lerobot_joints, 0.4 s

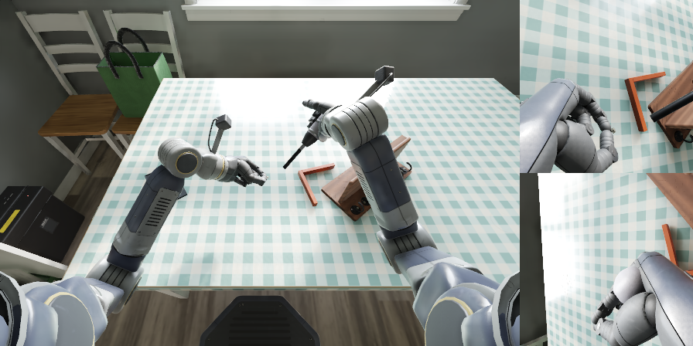R joints 26 44 -45 112 12 -93 157, 585 -135 249, 85 50 -19, 19 -62 -76, 0, tips 12 27 123, 21 27 114, 6 38 73, -10 38 73, -22 37 72. L joints 34 31 -56 108 52 -82 77, 435 -19 127, -26 -84 -47, -84 -5 55, 0, tips 17 -38 106, 19 -51 108, 7 -44 66, -10 -42 59, -22 -41 54. Torso joints 504. Base. Head 0 53. Camera 108 0 597, 60 0 -80, 0 -100 0
{"right_j1.pos": 26.0, "right_j2.pos": 44.2, "right_j3.pos": -45.0, "right_j4.pos": 112.1, "right_j5.pos": 11.5, "right_j6.pos": -93.0, "right_j7.pos": 157.5, "right_grip.pos": 0, "right_thumb_x.pos": 11.5, "right_thumb_y.pos": 26.5, "right_thumb_z.pos": 122.7, "right_index_x.pos": 21.1, "right_index_y.pos": 27.4, "right_index_z.pos": 114.4, "right_middle_x.pos": 6.5, "right_middle_y.pos": 38.5, "right_middle_z.pos": 73.5, "right_ring_x.pos": -9.7, "right_ring_y.pos": 37.8, "right_ring_z.pos": 73.2, "right_little_x.pos": -21.9, "right_little_y.pos": 36.7, "right_little_z.pos": 72.0, "left_j1.pos": 34.4, "left_j2.pos": 31.1, "left_j3.pos": -56.1, "left_j4.pos": 107.9, "left_j5.pos": 51.5, "left_j6.pos": -82.2, "left_j7.pos": 76.9, "left_grip.pos": 0, "left_thumb_x.pos": 17.5, "left_thumb_y.pos": -38.0, "left_thumb_z.pos": 105.8, "left_index_x.pos": 19.2, "left_index_y.pos": -50.7, "left_index_z.pos": 107.8, "left_middle_x.pos": 6.7, "left_middle_y.pos": -43.9, "left_middle_z.pos": 66.5, "left_ring_x.pos": -9.8, "left_ring_y.pos": -41.7, "left_ring_z.pos": 59.0, "left_little_x.pos": -21.7, "left_little_y.pos": -40.6, "left_little_z.pos": 53.7, "t1.pos": 504.1, "forward.pos": 0.0, "left.pos": 0.0, "turn_left.pos": 0.0, "pan.pos": 0.0, "tilt.pos": 53.0}

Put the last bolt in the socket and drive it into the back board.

{"right_j1.pos": 25.2, "right_j2.pos": 43.2, "right_j3.pos": -45.8, "right_j4.pos": 112.5, "right_j5.pos": 10.4, "right_j6.pos": -93.6, "right_j7.pos": 158.4, "right_grip.pos": 0, "right_thumb_x.pos": 29.6, "right_thumb_y.pos": 49.1, "right_thumb_z.pos": 114.8, "right_index_x.pos": 22.9, "right_index_y.pos": 17.4, "right_index_z.pos": 106.1, "right_middle_x.pos": 6.5, "right_middle_y.pos": 39.2, "right_middle_z.pos": 68.8, "right_ring_x.pos": -9.9, "right_ring_y.pos": 40.1, "right_ring_z.pos": 66.3, "right_little_x.pos": -21.1, "right_little_y.pos": 39.3, "right_little_z.pos": 59.6, "left_j1.pos": 28.3, "left_j2.pos": 33.0, "left_j3.pos": -55.4, "left_j4.pos": 107.8, "left_j5.pos": 48.2, "left_j6.pos": -79.4, "left_j7.pos": 86.7, "left_grip.pos": 0, "left_thumb_x.pos": 17.9, "left_thumb_y.pos": -40.7, "left_thumb_z.pos": 104.3, "left_index_x.pos": 19.2, "left_index_y.pos": -48.7, "left_index_z.pos": 106.8, "left_middle_x.pos": 6.6, "left_middle_y.pos": -43.9, "left_middle_z.pos": 66.9, "left_ring_x.pos": -9.9, "left_ring_y.pos": -41.8, "left_ring_z.pos": 58.8, "left_little_x.pos": -21.2, "left_little_y.pos": -40.3, "left_little_z.pos": 54.0, "t1.pos": 504.4, "forward.pos": 0.0, "left.pos": 0.0, "turn_left.pos": 0.0, "pan.pos": 0.0, "tilt.pos": 53.0}
